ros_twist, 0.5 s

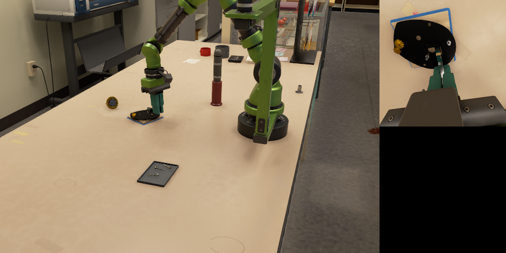R 372 37 40, -8 3 -100, -41 -91 1, 7. Camera -180 1260 576, 30 -86 -41, -94 -33 0

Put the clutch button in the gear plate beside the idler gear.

twist: {linear: {x: 0.000, y: 0.000, z: -0.005}, angular: {x: 0.00, y: 0.02, z: 0.00}}
gripper: {position: 0.004}
